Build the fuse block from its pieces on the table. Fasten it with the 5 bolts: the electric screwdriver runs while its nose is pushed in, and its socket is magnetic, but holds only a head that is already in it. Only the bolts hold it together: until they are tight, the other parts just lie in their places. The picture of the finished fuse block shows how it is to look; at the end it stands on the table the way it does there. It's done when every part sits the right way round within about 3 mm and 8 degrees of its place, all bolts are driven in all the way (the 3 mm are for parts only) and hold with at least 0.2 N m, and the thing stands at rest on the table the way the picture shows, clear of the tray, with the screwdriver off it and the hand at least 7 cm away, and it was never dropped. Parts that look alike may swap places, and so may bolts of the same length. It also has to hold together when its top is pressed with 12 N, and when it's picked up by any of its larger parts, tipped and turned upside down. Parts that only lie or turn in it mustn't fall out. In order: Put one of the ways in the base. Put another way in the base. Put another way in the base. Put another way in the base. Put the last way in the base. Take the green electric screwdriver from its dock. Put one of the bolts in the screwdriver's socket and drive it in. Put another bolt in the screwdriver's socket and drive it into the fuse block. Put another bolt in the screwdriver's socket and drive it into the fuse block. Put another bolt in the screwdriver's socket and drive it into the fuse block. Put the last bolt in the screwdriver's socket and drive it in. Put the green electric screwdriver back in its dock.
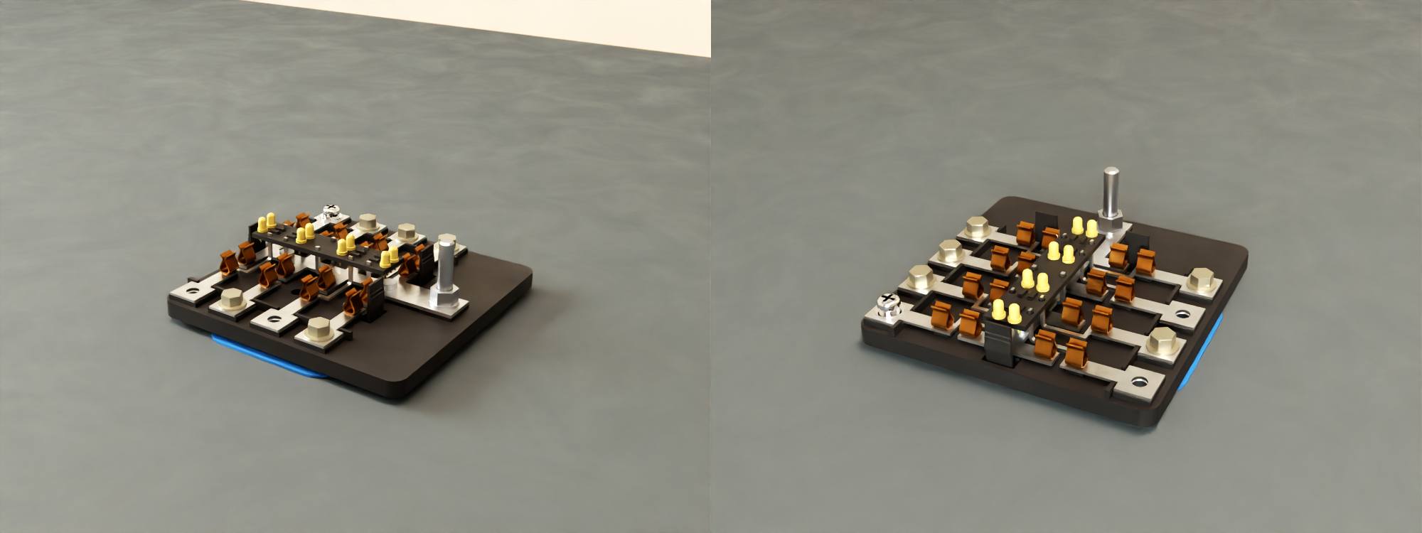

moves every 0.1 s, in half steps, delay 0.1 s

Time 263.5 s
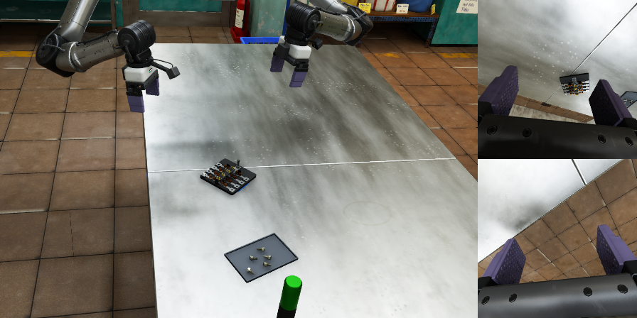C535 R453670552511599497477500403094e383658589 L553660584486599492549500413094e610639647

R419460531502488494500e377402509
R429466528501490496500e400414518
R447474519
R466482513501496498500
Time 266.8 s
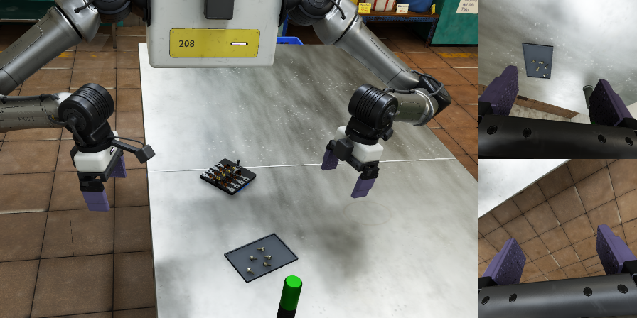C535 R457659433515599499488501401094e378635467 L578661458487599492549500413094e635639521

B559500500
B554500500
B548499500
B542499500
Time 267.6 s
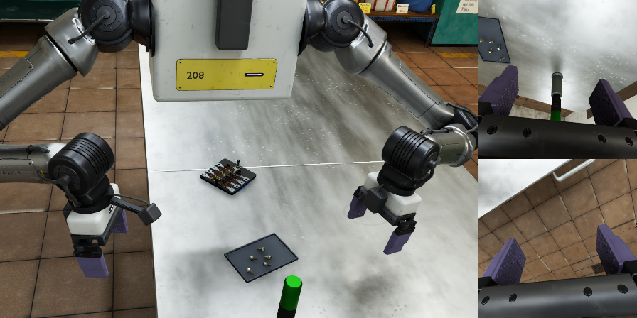C535 R464659399515599499488501401094e385635432 L585660423487599492550500413094e641639487

hold
hold
hold
hold
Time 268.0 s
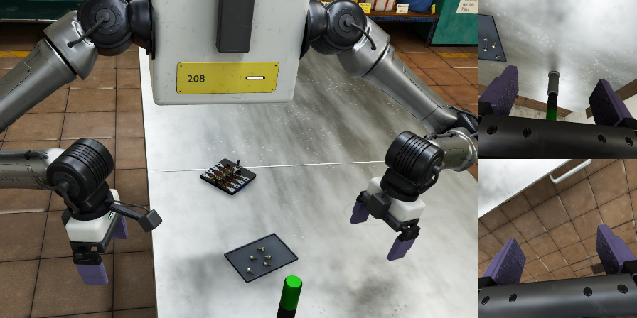C535 R464659397515599499488501401094e386635431 L585661422487599492549500413094e642639485

hold
hold
hold
hold
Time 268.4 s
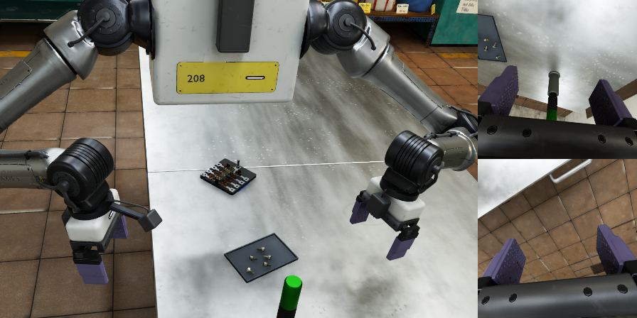C535 R464659397515599499488501401094e385635431 L585661422487599492549500413094e642639485

hold
hold
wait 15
R500500500500500500494
R500492500
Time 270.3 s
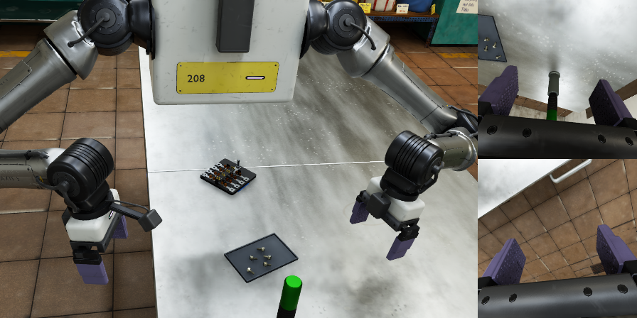C535 R464659397515599499488501401094e385635431 L585661422487599492549500413094e642639485

R500480500
R516470499500504503500e514486473
R540464499501510506494e531478449
R568468497501516508500e557474423
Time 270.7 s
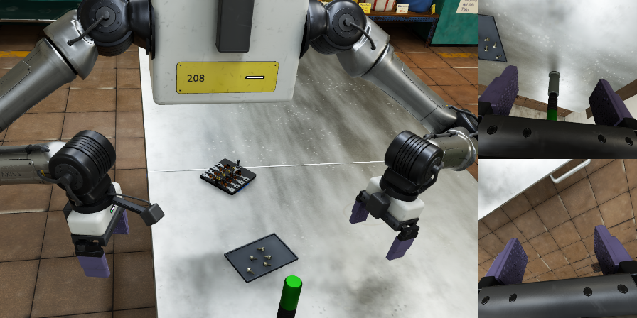C535 R467654397513599499485501401082e389633425 L585661422487599492549500413094e642639485

R588476496503524510494e578472410
R598486496504530512500e593466406
R600490497504532515494e598456412
R594494498504532515500e600452424
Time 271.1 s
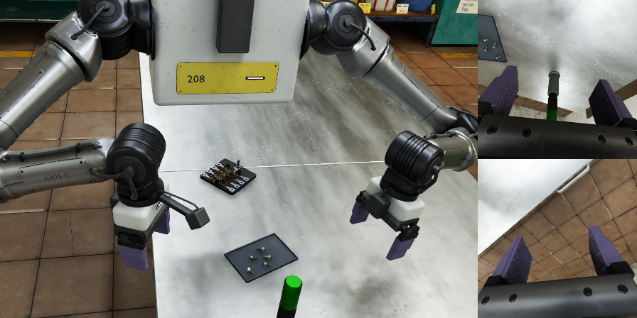C535 R486650397504600499466501406070e406626407 L585661422487599492549500413094e642639485

R590496497507532515494e596452436
R586496497508534513500e594452446
R584494495508534513500e594448453
R584494495509534511500e594446461
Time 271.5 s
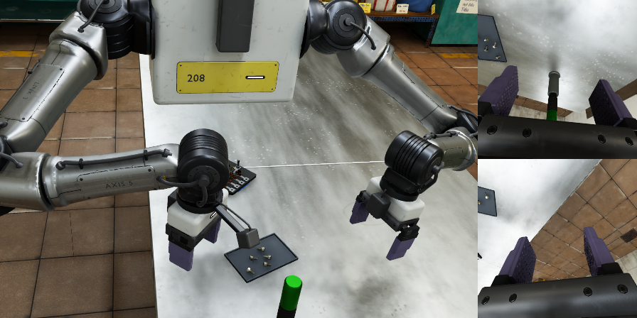C535 R502650396495600504447501415064e422618397 L585660422487599492549500413094e642639485

R586496497511534512500e593446468
R587496498512534511500e598460479
R592496498510532510500e601462485
R596500499510532510500e603470492
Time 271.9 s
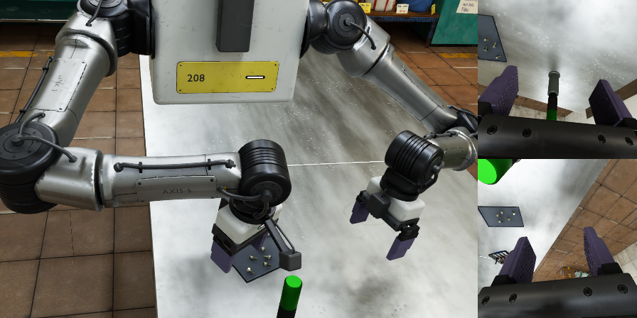C535 R522649395488598515426501432064e446606390 L585661422487599492549500413094e642639485

R600502497510530510500
R588516496508524506500
R567532498508518503500
R537540499504510501500
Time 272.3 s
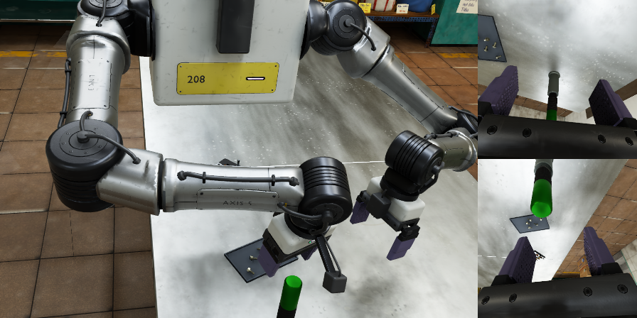C535 R539651395486596522416500446064e462605391 L585660422487599492549500413094e642639485

R514534500
R503522500
hold
hold
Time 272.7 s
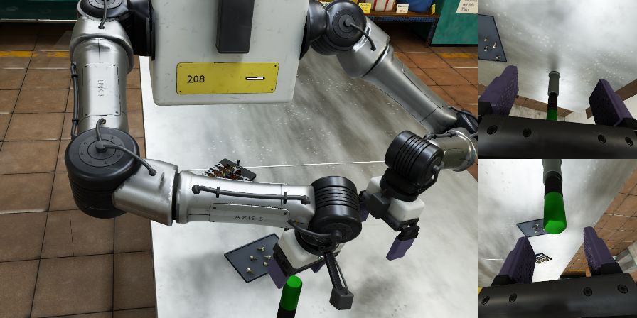C535 R542657395486596524414501448064e468609392 L585661422487599492549500413094e642639485

R500500500500500500500
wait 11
R499514502
R499536502
R499552502
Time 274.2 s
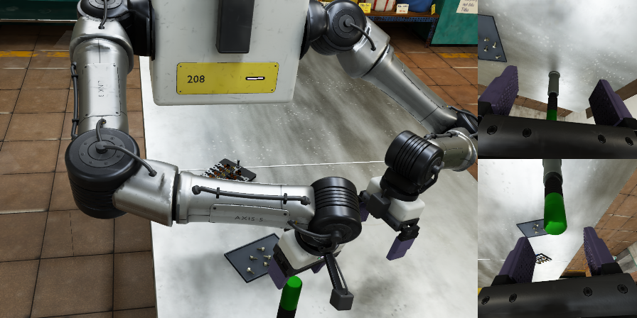C535 R542657395486596524414501448064e467610392 L585660422487599492549500413094e642639485

R500552503
R500546500
R500542500
R500534500
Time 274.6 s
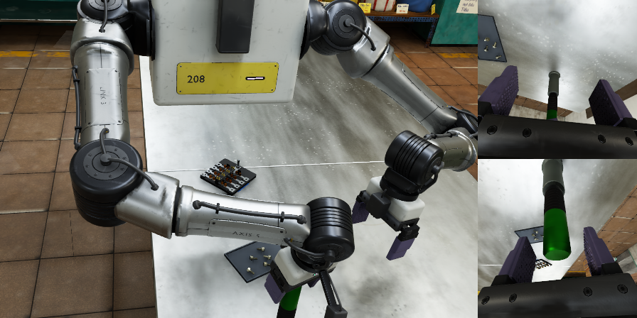C535 R542667395486596524414501448064e468615394 L585661422487599492549500413094e642639485

R500526500500500500460
R500516500500500500460
R500508500500500500460
hold
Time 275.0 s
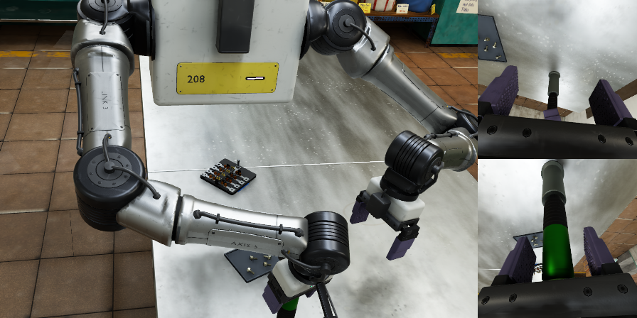C535 R542673395486596525414501448064e468618395 L585661422487599492549500413094e642639485

hold
R500498500500500500460
R500498500500500500460
R500500500500502500463
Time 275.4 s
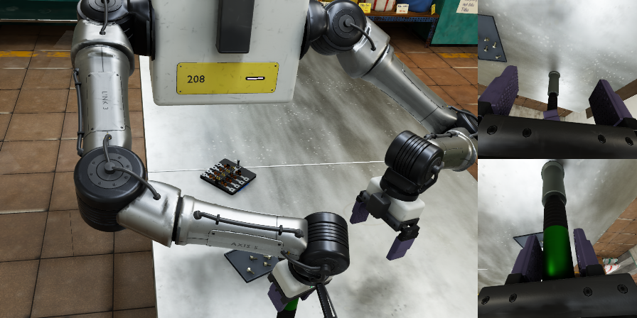C535 R542673395486596525414501448037e468618395 L585661422487599492549500413094e642639485

R500500500
R500500500500500500500
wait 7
R500496500
R500488500
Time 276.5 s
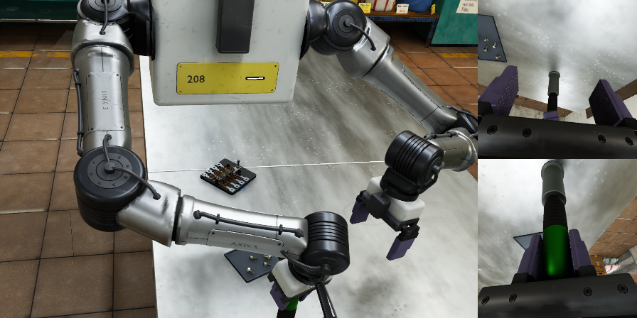C535 R542673395486596525414501449031e468618395 L585661422487599492549500413094e642639485

R500470500
R501450498
R501430498
R500416497
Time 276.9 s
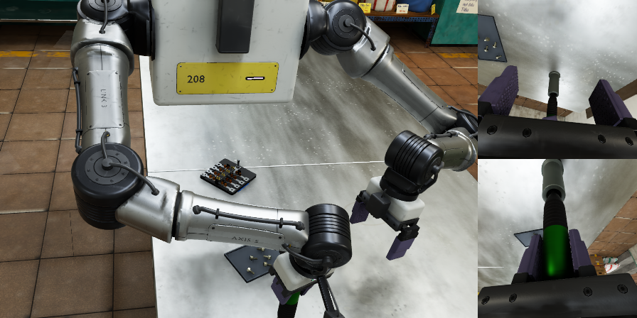C535 R542668395486596524414501448031e468616394 L585661422487599492549500413094e642639485

R500408497
R500406497
R494414501e494444488
R483432503e482438487
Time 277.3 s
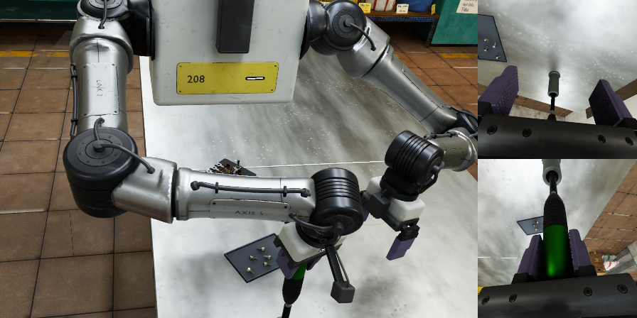C535 R542650395486596524414501449031e467608392 L585661422487599492549500413094e642639485

R475458504
R475480504e475476494
R482498505
R490500500
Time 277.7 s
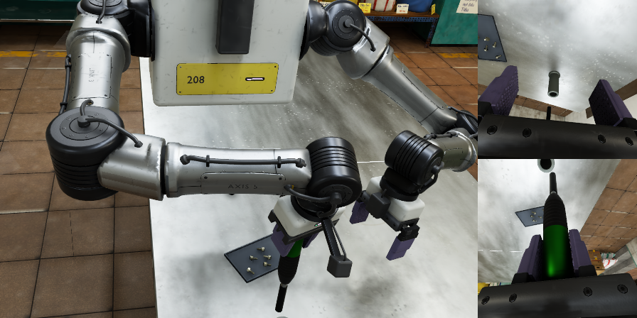C535 R538641396486596524414501448031e463599390 L585660422487599492549500413094e642639485

hold
hold
hold
hold
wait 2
